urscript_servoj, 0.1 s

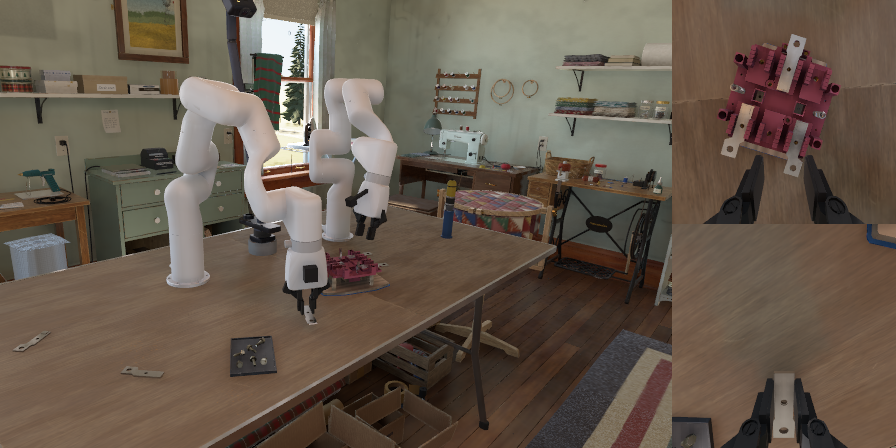R joints 38 15 -28 134 16 34 -152, 498 -250 811, 0 4 -100, 51 86 3, 19. L joints 35 -9 -5 142 18 43 -78, 393 97 912, -3 -23 -97, -100 9 1, 40. Camera 1310 -1024 1345, -66 70 -28, 72 69 3
servoj([0.6562, 0.2535, -0.4808, 2.3340, 0.2769, 0.5930, -2.6476]) # right
rq_move(201) # right
servoj([0.6082, -0.1615, -0.0876, 2.4811, 0.3067, 0.7511, -1.3527]) # left
rq_move(139) # left

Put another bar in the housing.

servoj([0.6013, 0.1920, -0.4762, 2.3180, 0.4257, 0.6880, -2.5801]) # right
rq_move(228) # right
servoj([0.6334, -0.1293, -0.1358, 2.4655, 0.6726, 0.7148, -1.3680]) # left
